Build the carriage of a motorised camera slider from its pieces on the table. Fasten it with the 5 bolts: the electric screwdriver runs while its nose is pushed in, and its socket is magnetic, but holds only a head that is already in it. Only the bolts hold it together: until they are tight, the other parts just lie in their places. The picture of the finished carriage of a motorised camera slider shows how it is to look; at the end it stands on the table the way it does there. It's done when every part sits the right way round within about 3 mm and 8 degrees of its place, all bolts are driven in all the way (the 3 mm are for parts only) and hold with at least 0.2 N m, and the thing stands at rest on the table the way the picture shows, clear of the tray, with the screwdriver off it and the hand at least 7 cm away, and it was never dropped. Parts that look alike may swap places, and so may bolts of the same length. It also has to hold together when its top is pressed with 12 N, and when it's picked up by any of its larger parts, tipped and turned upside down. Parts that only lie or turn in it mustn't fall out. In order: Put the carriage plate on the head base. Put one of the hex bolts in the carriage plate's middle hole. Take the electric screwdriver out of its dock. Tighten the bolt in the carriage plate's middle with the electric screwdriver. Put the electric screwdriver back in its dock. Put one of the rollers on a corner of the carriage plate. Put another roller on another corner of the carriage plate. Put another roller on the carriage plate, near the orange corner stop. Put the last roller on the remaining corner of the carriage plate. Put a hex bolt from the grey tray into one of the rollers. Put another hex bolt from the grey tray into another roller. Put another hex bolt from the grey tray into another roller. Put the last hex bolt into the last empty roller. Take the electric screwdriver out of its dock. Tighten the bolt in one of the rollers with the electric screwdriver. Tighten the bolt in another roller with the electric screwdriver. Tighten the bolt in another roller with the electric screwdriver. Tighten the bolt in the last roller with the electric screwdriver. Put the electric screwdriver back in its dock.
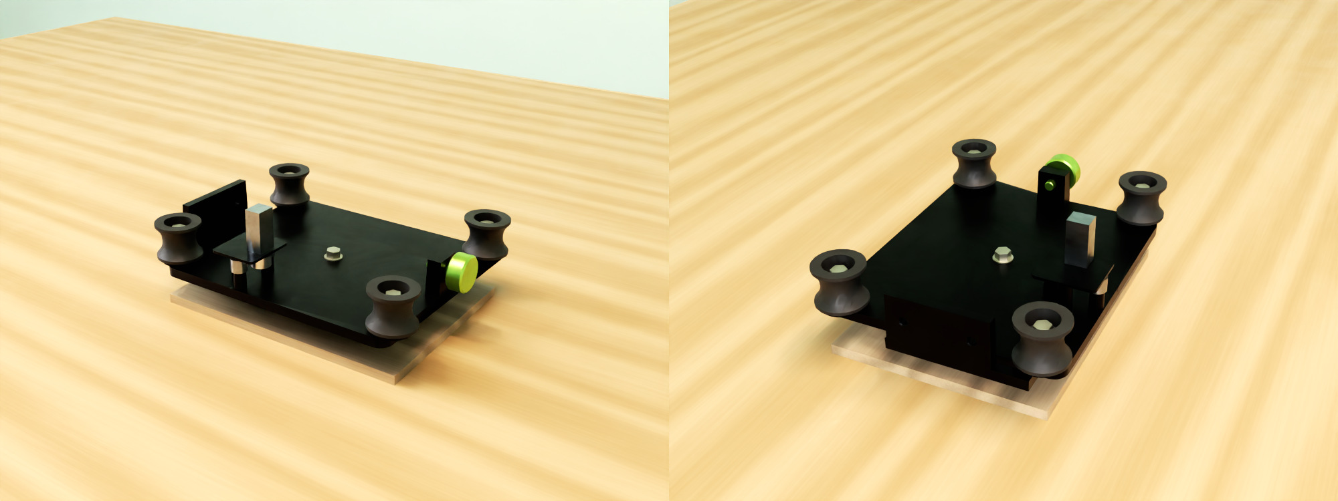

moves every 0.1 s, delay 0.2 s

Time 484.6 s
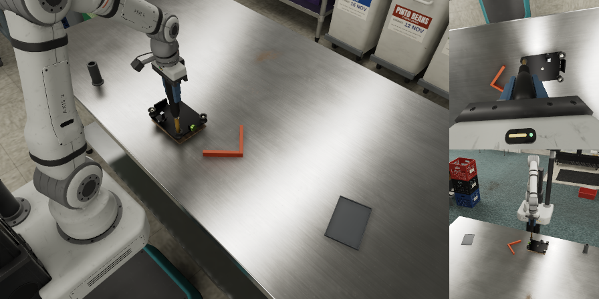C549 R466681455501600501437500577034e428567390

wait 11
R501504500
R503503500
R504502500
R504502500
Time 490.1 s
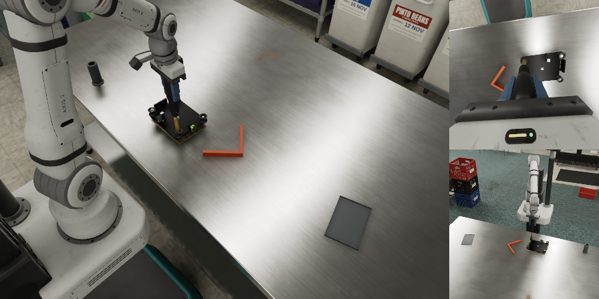C549 R465681455502600500437501577034e428567390

hold
hold
R500504500
hold
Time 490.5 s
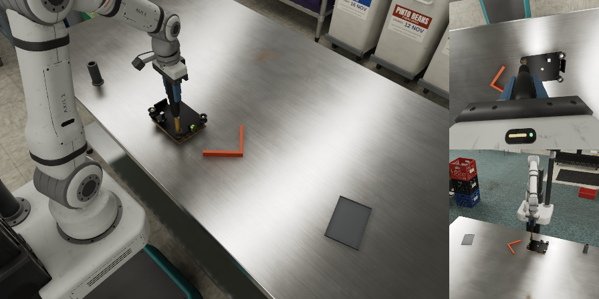C549 R466681455500600500437500577034e429567390

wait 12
R500505500
hold
R500504500
hold
hold
hold
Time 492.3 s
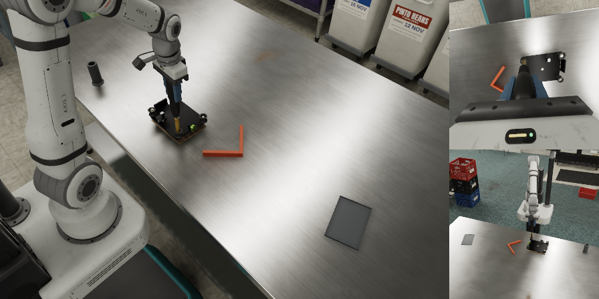C549 R466681455500600500437500578034e429567391

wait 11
R499504501
hold
R499504502
hold
hold
hold
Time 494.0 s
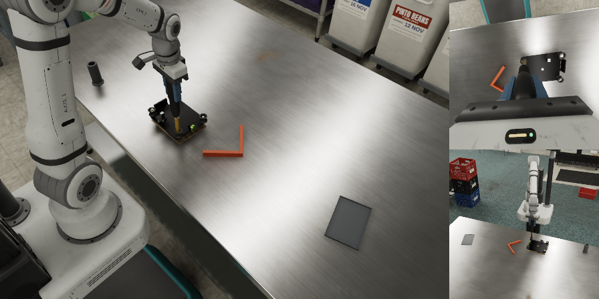C549 R466681456500600499437500577034e429567391

hold
R499505501
hold
R499504501
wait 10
R500504500
R501503498
R501502496
R501502495501500500500
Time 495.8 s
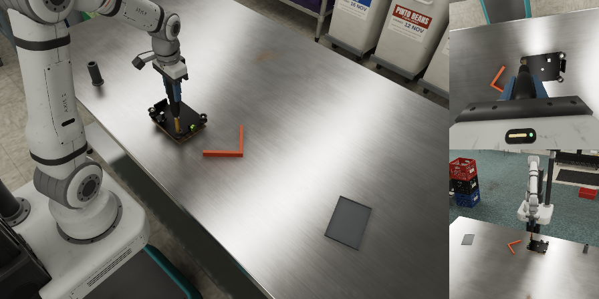C549 R466681456500600499437500577034e429567391

R501502495
R502503495
R502503495
R501503496498500499500
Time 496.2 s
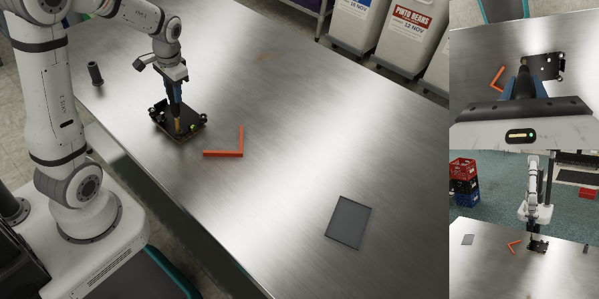C549 R466681454499600503437497577034e428567389

hold
R500502499
R499502500
R498502501
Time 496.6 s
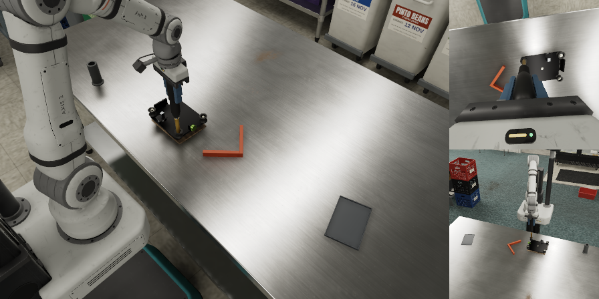C549 R467681454499600503437497577034e428566388

R498502502
R498502502
R499502502
R499502502
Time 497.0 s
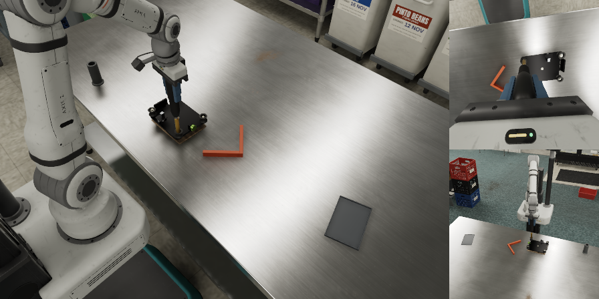C549 R466680455500600501437499578034e428567389

R498502502
R498502502
hold
hold
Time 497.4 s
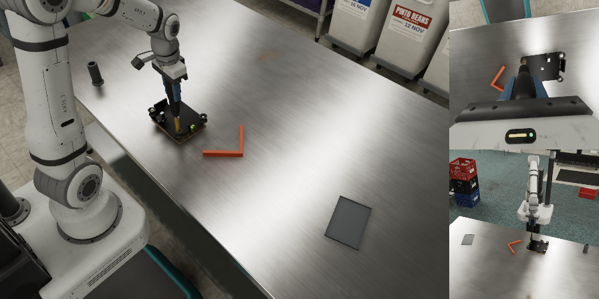C549 R466680455501600500437500577034e428567390

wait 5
R500502500
R500503499
R500504499
R500505499
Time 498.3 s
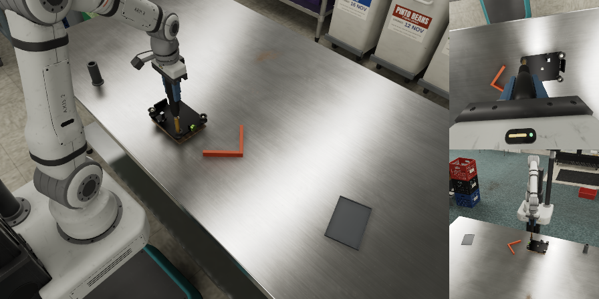C549 R466680455500600500437500577034e428567390

hold
R500504500
hold
hold
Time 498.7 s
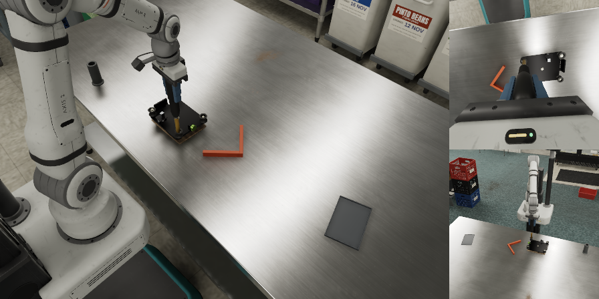C549 R466681455500600501437499577034e429567390

hold
hold
hold
hold
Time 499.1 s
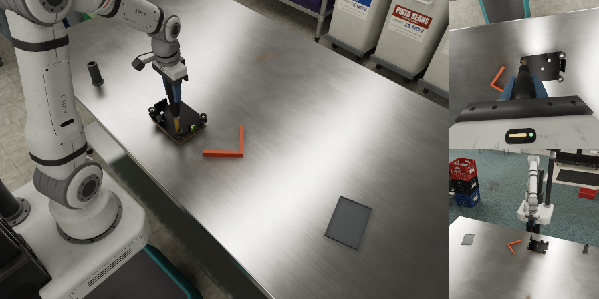C549 R466681455500600501437499577034e429567390

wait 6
R500504500
hold
hold
hold
hold
hold
R499505500
hold
R499504500
hold
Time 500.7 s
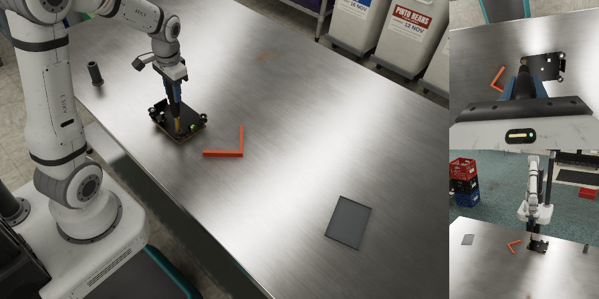C549 R466681455500600501437499578034e429567390

hold
hold
hold
R500504500
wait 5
R500504501
hold
R500505501
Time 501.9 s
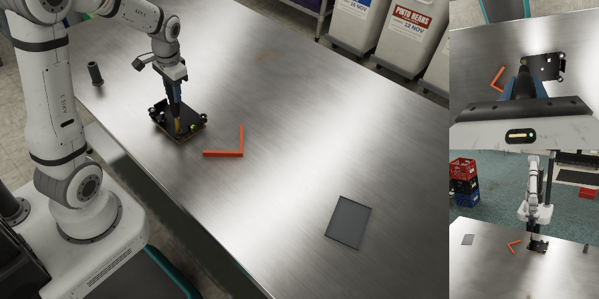C549 R466681455500600501437499578034e429567390

hold
R500504501501500500500
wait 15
R500503501
R500502501
R499500500
R499499499
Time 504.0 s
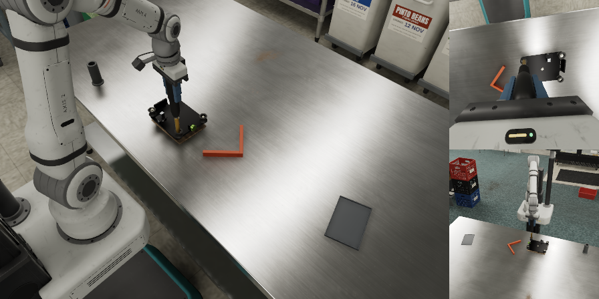C549 R466681455500600501437499578034e429567390

R499499499
R500498499
R500498500
R500497500
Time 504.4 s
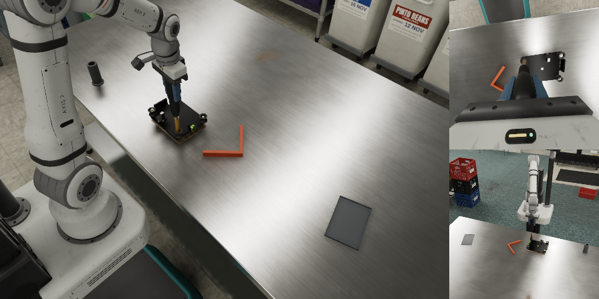C549 R466680455500600501437499578034e428567389

hold
hold
hold
hold
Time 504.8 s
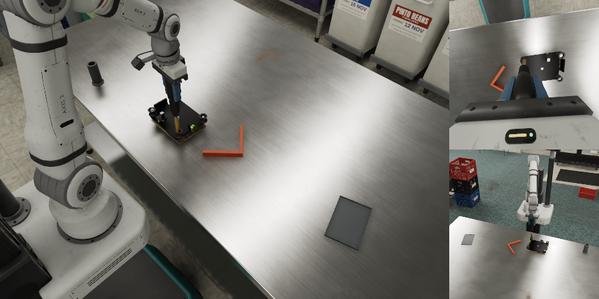C549 R466680455500600501437499577034e428566389

hold
hold
hold
hold
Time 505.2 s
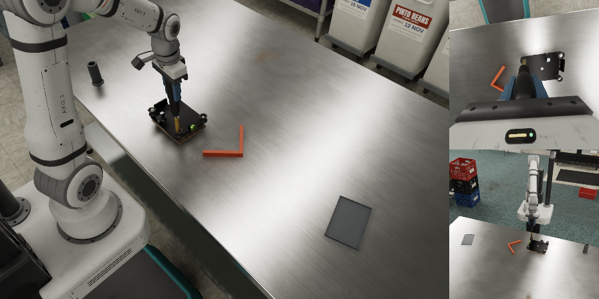C549 R466680455500600501437499577034e428566389

hold
hold
hold
hold
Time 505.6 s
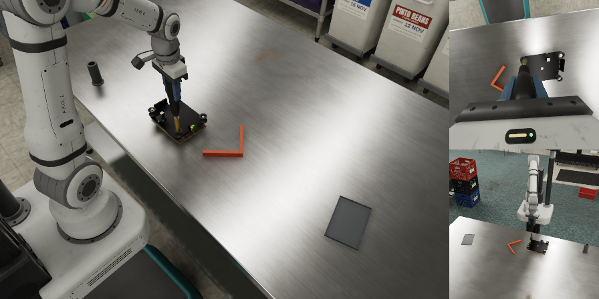C549 R466679455500600501437499577034e428566389

hold
hold
hold
hold
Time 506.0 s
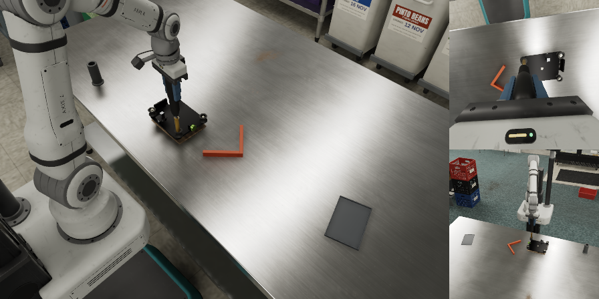C549 R466680455500600501437499577034e428566389

hold
hold
hold
hold
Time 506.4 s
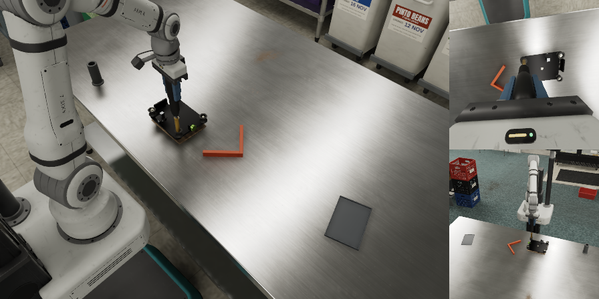C549 R466680455500600501437499577034e428566389

hold
hold
hold
hold
